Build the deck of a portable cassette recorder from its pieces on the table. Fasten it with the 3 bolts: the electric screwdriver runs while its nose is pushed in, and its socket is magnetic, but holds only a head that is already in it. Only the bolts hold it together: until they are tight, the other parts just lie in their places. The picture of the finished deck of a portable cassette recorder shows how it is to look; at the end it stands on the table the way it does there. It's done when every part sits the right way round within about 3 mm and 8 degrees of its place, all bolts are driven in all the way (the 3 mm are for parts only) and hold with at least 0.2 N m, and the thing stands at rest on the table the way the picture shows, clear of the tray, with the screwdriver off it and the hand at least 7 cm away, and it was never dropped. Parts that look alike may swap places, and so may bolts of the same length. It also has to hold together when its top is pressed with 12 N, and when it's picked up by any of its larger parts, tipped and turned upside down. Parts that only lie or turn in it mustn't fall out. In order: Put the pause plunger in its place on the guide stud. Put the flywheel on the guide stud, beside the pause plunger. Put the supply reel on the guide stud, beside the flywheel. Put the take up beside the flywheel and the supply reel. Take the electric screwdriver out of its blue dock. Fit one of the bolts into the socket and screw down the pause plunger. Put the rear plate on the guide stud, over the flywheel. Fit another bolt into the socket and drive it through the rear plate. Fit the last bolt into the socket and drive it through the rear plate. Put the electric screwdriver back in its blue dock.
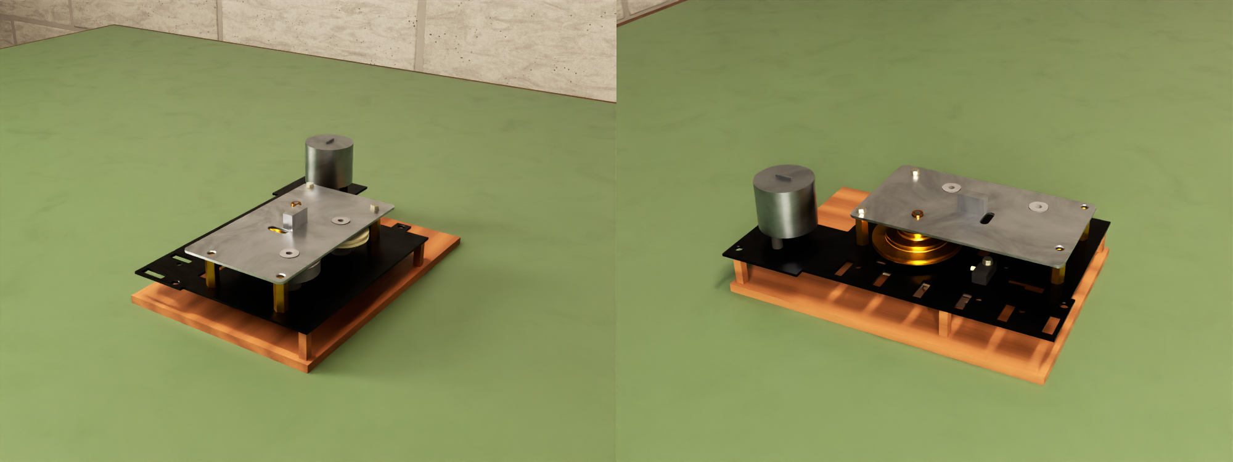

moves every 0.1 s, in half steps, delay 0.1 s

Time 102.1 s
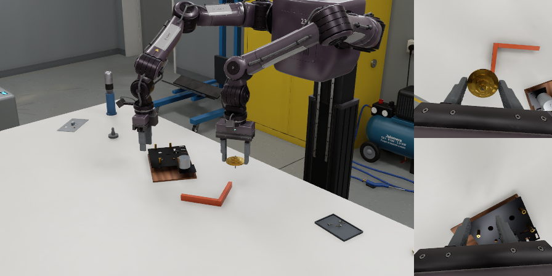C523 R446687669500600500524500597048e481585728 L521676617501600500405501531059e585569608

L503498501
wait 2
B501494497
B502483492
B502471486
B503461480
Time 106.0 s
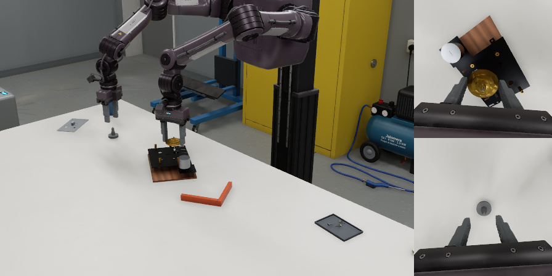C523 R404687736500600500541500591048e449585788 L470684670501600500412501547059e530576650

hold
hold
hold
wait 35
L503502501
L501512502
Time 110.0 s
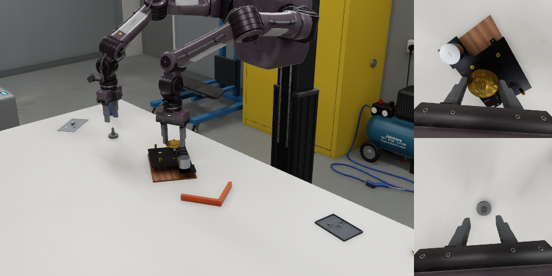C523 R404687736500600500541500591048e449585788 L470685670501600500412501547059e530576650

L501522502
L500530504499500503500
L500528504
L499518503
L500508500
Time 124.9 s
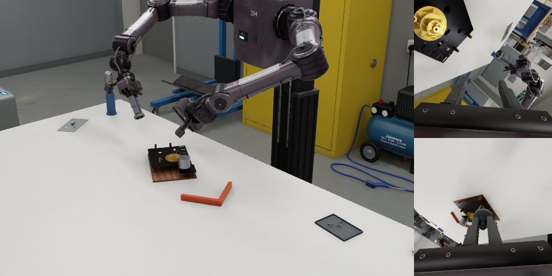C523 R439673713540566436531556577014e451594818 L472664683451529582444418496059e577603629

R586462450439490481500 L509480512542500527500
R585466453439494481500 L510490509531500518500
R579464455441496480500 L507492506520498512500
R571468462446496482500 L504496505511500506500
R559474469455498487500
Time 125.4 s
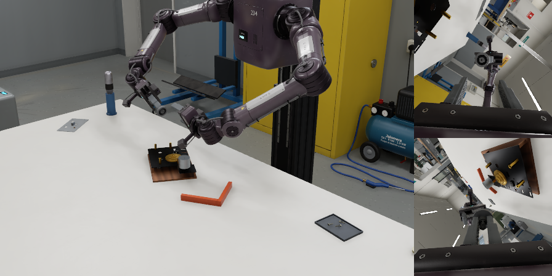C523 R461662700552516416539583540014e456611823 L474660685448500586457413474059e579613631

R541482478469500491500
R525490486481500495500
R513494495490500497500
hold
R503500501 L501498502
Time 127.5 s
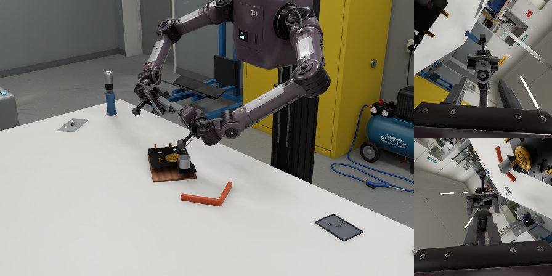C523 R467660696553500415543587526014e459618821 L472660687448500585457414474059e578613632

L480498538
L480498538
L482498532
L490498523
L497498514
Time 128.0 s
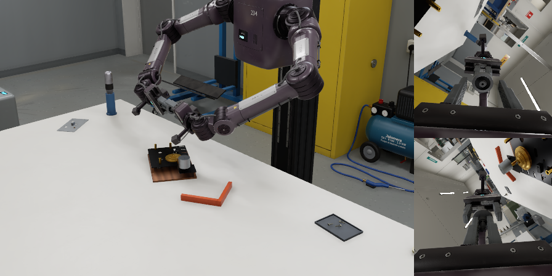C523 R467660697553500415543587526014e459618821 L467660695448500585457414474059e574616633

hold
L501500502
L500500500498500501460
L501498502498500501460
L503498501500500500460
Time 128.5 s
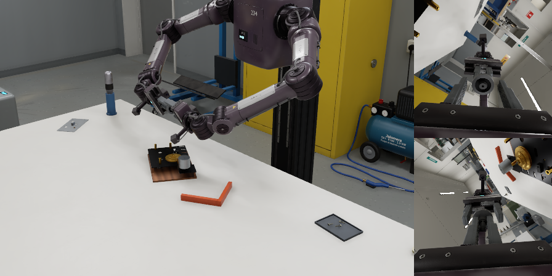C523 R467660697553500415543587526014e459618821 L467660696448501585457414474059e573616633

L503498501
L503498501500498500460
L503498501500500500460
hold
hold
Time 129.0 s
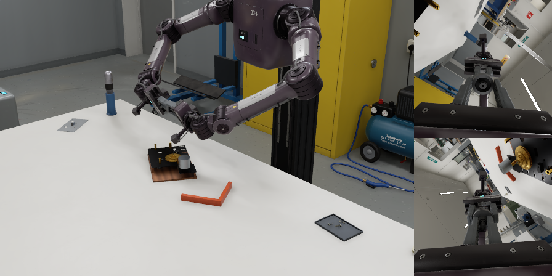C523 R467660697553500415543587526014e459618821 L467660696448501585457414474040e573616633

L501498502
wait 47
R503498501500500500516
hold
hold
hold
hold
hold
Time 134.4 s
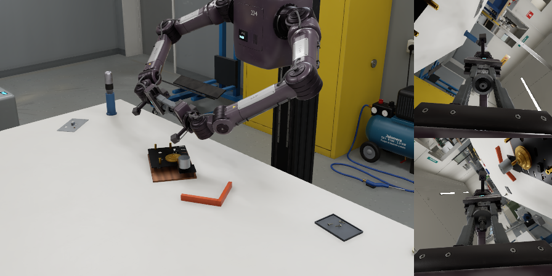C523 R467660697553500415543586526030e459618821 L467660696448501585457414474040e573616633

R498500505 L504500499
R494500511 L504500494
R488500524503500501500 L506500489497498499500
R482500537506500504500 L511500485496498495500
R477502545514500510500 L509502484489500487500
R476508548526500518500 L502508484478500476500
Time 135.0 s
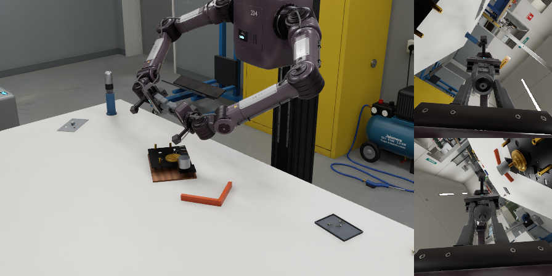C523 R462661704552507415540586531030e459614826 L468661692447507585453415477040e575613631

R477510547538498526500 L494514490469498465500e480442486
R479514545551498532500 L486520492459496456500
R477516545559500537500 L483522494453494450500
R478514549563500540500 L485524493450490447500
R478512549563498540500 L485522493448488447500
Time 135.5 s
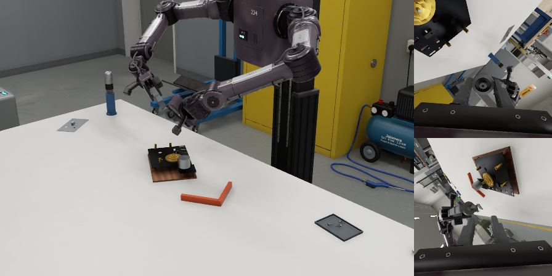C523 R456665717542559431515570570030e456595831 L464667690457558569421438503040e565596630

R476512550563498540500 L485520493447486450500e397436529
R475512552564498540500e477446440 L484518491447482452500
R476508554564500540500 L485516489445480452500e378442566
R475506552559500537500e480450420 L488518490447482456500
R478510549551498532500 L486524492452484463500
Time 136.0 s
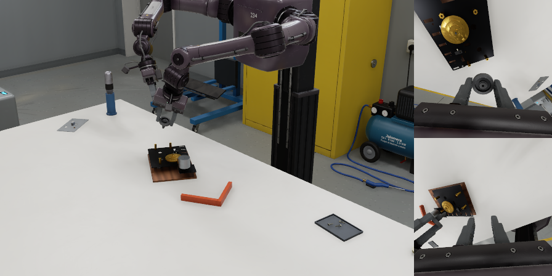C523 R449667730516595474498527596030e451580817 L460671687482594529403479509040e536580644

R483516545539498524500 L490536495460486473500
R487514533524500517500e494474457 L489536498472490483500
R495514521514500510500 L492538501485494489500
R501506508 L495532504494498496500
R503504503 L501524504
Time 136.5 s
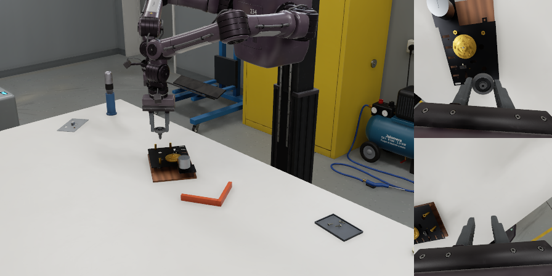C523 R445671739500600500495500600030e450575808 L456681686501600500400501502040e520582661

L501508502
hold
hold
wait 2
L504498499
hold
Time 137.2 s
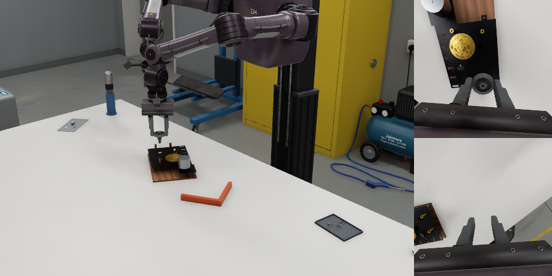C523 R445672739500600500495500600030e450576808 L456683686500600500400500502040e519583661

hold
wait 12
L502506499
L502514499
L502524499
L504534499
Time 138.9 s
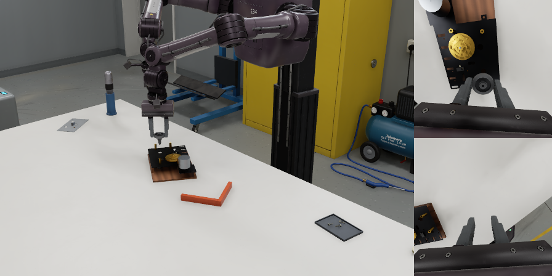C523 R445672739500600500495500600030e450576808 L456685686500600500400500502040e519585662

L504534500
L502526499
L502518499
L502512499
L504510500
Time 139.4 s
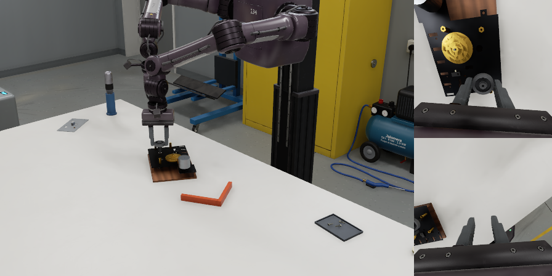C523 R445672739500600500495500600030e450576808 L456693686500600500400500502040e518589664

L504506500
L504502499
hold
hold
hold
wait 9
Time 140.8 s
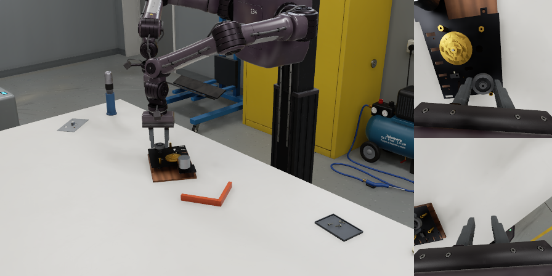C523 R445672739500600500495500600030e450576808 L456694686500600500400500502040e518590664

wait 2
L504500499506500500500
L504504499517500500500
L503506497522500500500
L503504497522500500500
L502502499515500501500
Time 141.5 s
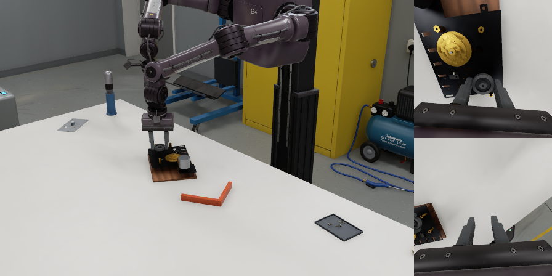C523 R445672739500600500495500600030e450576808 L456696685501599514400500502040e521592660

L503500501506500500500
L504500500
L504502499
hold
L504500499
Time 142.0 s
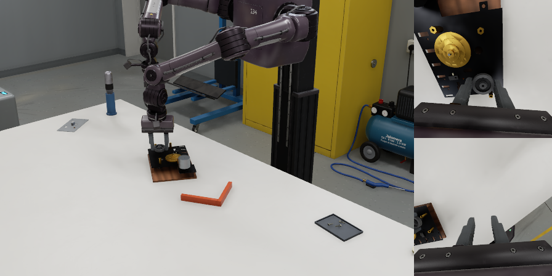C523 R445672739500600500495500600030e450576808 L456696685501599517400501502040e521593659

L504500499498500501500
L504500499494500500500
L504500499489500500500
L504500499487500501500
L504500500487500501500
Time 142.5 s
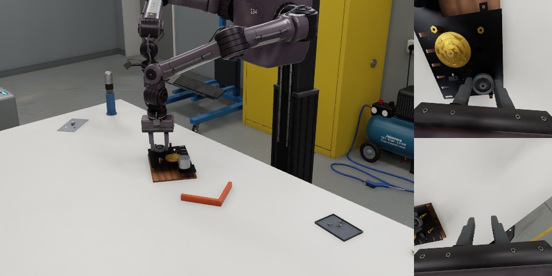C523 R445672740500600500495500600030e450576808 L456697685501600509400500502040e520592661

L503500501487500501500
L503500503487500501500
L503500503489500500500
hold
hold
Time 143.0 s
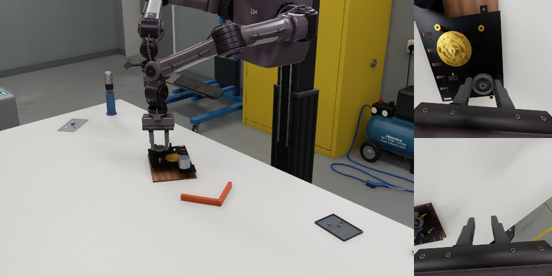C523 R445672739500600500495500600030e450576808 L456697686501600500400501502040e518592664

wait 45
L504498500500500500514
L504498500500500500508
hold
hold
hold
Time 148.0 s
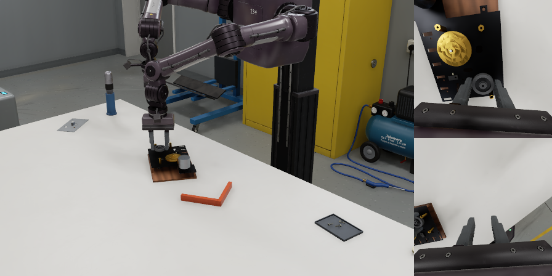C523 R445672739500600500495500600030e450576808 L456697686501600500400501502053e518592664

hold
hold
L502492499
L502484499
L506470498
L508458493500498500500
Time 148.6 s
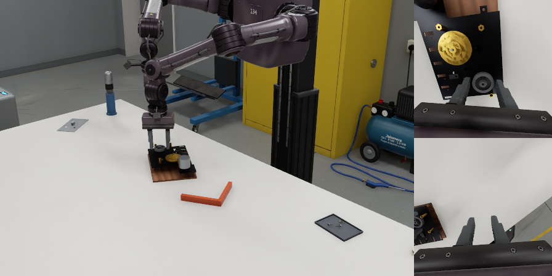C523 R445672739500600500495500600030e450576808 L456693686501600501400501502048e518590663

L514452482500496500500
L523456470500496500500e519468471
L537468452500492500500
L550480440500490500500
L557492431500488500500
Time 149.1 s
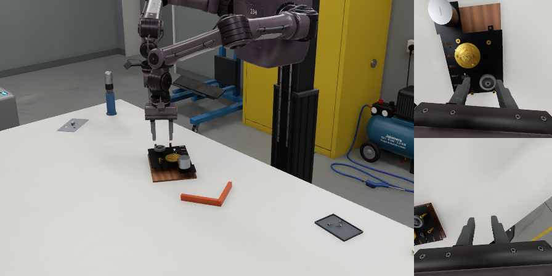C523 R445672740500600500495500600030e450576808 L462684678501600500400501497048e527582652

L559498426500488500500
L561502425500488500500
L562504427500486500500e556494457
L562502427500486500500
L559498426500488500500
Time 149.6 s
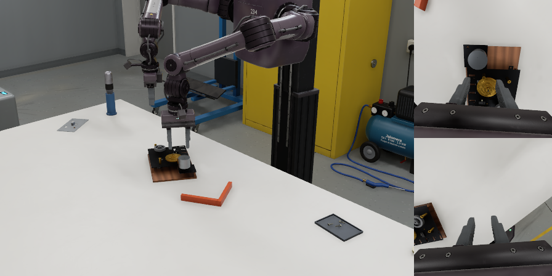C523 R445672739500600500495500600030e450575808 L478684657500600500401500484048e544580638

L559500424500488500500
L559500424500486500500
L559500424499486498500
L559498424499488498500e549494483
L559496426500488500500
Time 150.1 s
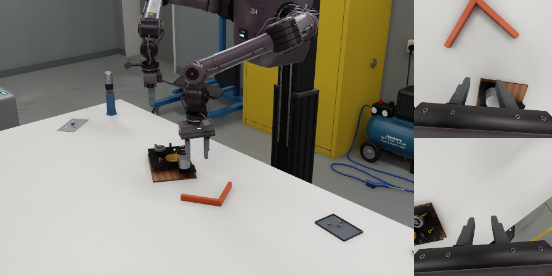C523 R445672739500600500495500600030e450575808 L494684636501600500404501472048e561580630

L558498428500486500500
L556500429498486501500
L554498428498488501500
L556496427500488500500e541514495
L558496428500486500500
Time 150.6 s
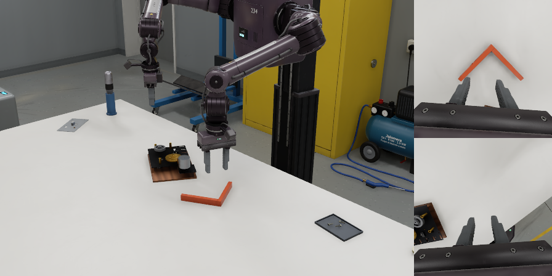C523 R445672739500600500495500600030e450576808 L509684615500600500408500461048e576581628

L561496430500486500500
L558496428500488500500
L556502427497488499500
L554506428497488499500
L557510431500492500500
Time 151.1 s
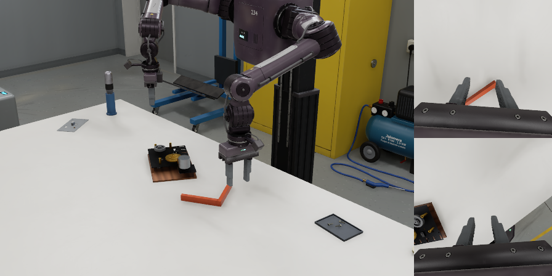C523 R445672739500600500495500600030e450576808 L527685592500600500414500449048e584584627

L557514435500494500500
L550518440
L541520450
L528514466
L518506480
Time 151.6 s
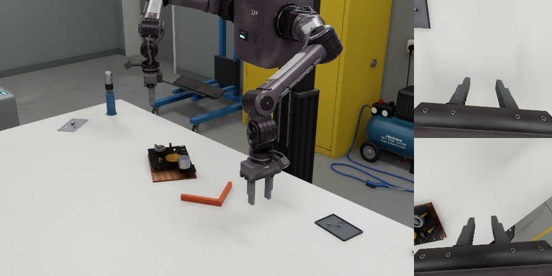C523 R445672739500600500495500600030e450576808 L539690576500600501416500446048e583587627

L508500493
L503498501
hold
hold
hold
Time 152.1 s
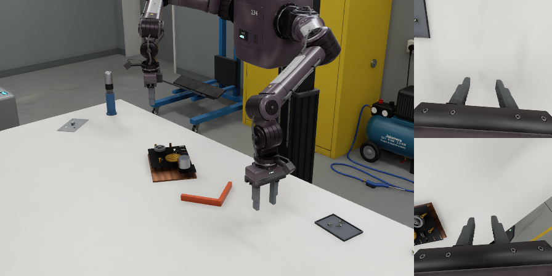C523 R445672739500600500495500600030e450576808 L540690575500600500416500446048e583588627

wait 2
B499505505
B498517518
B496531532
B494540542
B494543544
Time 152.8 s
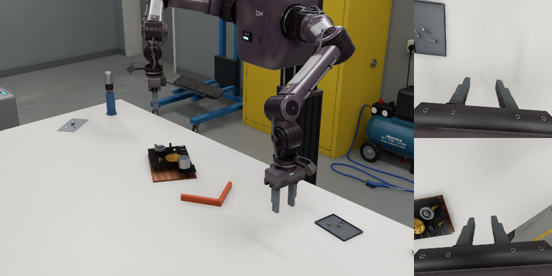C523 R457672715500600500485500599030e454576789 L569691562500600500422500438048e602588620

B495539540
B496528530
B498514515
B500508509
B501515516
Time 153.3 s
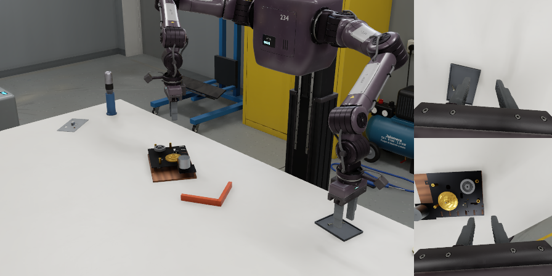C523 R468672698499600500477500597030e460576768 L591690554500600500427500432048e625587613

B501528530
B501539541
B501544545
B502540541
B501530531
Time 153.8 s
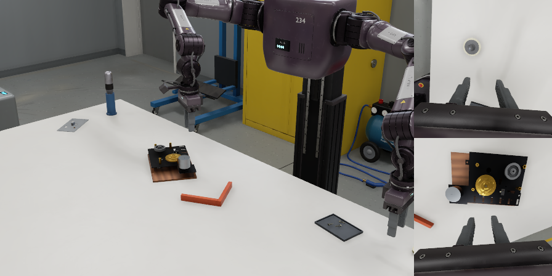C523 R492671663499600501462499592030e471576734 L637692540499600501439500421048e655588606

B500515516
hold
hold
hold
hold
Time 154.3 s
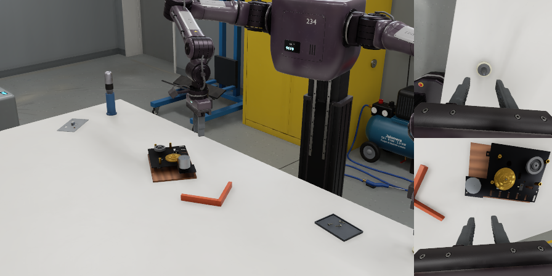C523 R492672663500600500461500592030e474576729 L638689542500600500440500420048e661587605

hold
hold
hold
hold
hold
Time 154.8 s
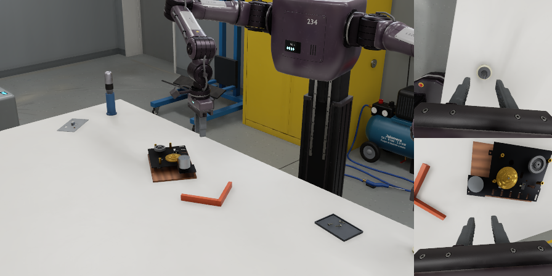C523 R493672662500600500461500592030e474576728 L639690541500600500440500420048e662588605

hold
hold
hold
hold
hold
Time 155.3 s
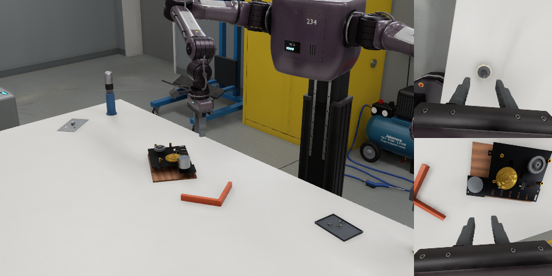C523 R493672661499600500461500592030e474576728 L639690541500600500440500420048e661588605

hold
hold
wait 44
L499498503500500500486
L500506500
L499516498
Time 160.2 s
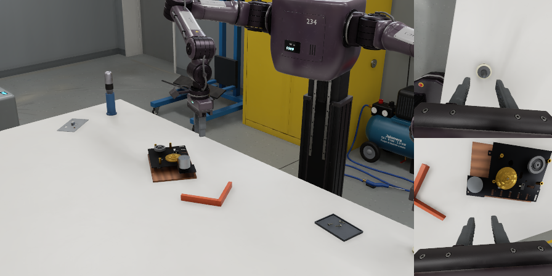C523 R493672661499600500461500592030e474576728 L639691540500600500440500420048e661588604

L502528499e483526494
Re500502496 L502536499
L503536501498498501500e479528495
L497530503
L502526506
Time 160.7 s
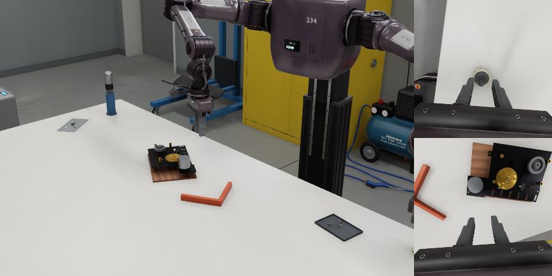C523 R493671661500600500461500592030e474575728 L640701540500600500440500420034e657594604

L499510503
hold
L499498503
hold
L500498504500500500466
hold
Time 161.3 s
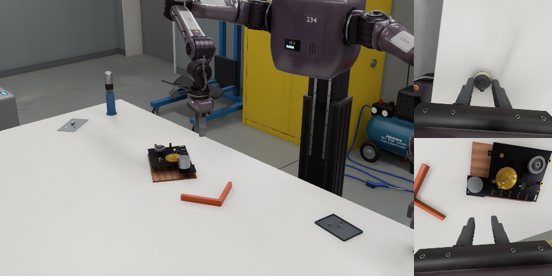C523 R493672661500600500461500592030e474575728 L639703540499600500440500420034e656595603

hold
hold
hold
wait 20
R501498502500500500529
R503492501497500497500 L500490504
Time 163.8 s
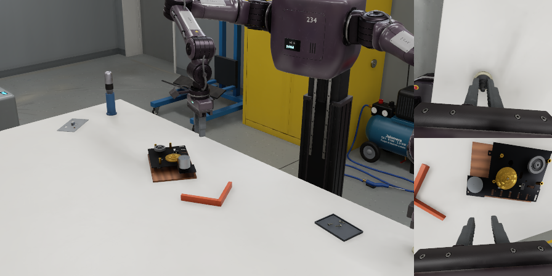C523 R493672661500600500461500592030e474575728 L639703540499600500440500420015e656595604

R507486495493500492500 L500478504
R514484491484500480500 L499460503
R521484483477500468500 L499446503
R529488476468502456500 L492436512503502501500
R536488465461502449500 L482434520506506504500
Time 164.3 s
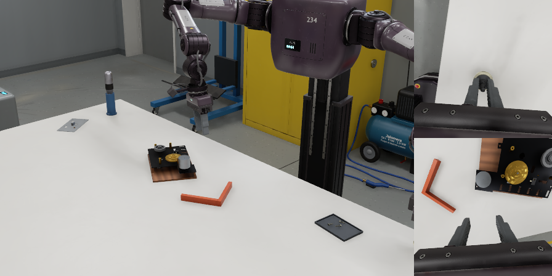C523 R497668658518597486463520591059e472579740 L639693540499600500440500420015e661590605

R538488464458500446500 L465444533508510510500
R537488462455500444500 L451458545511514517500
R537486462454502442500e503546535 L435470555515518522500
R535484463454502442500 L424480563516520526500
R534484466454502442500 L418484566517520528500
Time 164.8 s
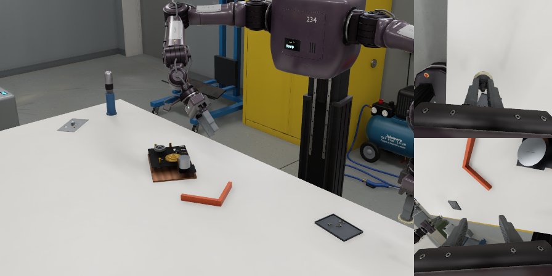C523 R507664647561563452487568573059e472592753 L626681551486598511430498428015e666585606

R532486471457502444500 L418486566515520528500
R528484472461500449500 L418484566513520529500
R524486478466500455500 L420484565514520531500
R518490487474500467500 L422484564512520532500
R512494493483502479500 L422484566510518532500
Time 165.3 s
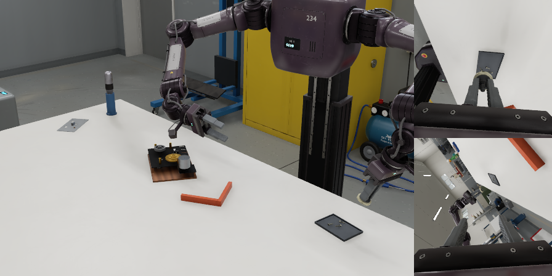C523 R514661639578510439524586544059e476610750 L603678568464589529420486442015e667588607

R507496497491502488500 L421482569511518534500
L421482569511516534500
L420484565509516535500
L420486565507516536500e492514497
L420484565507514536500
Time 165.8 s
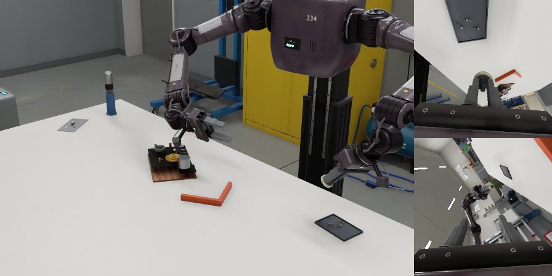C523 R515660638578500438531587539059e477613750 L581673586444570545419465453015e668591608

L420482565507512536500
L420482565505512536500
L422482564504510537500
L421480567504508537500
L422478564504508537500
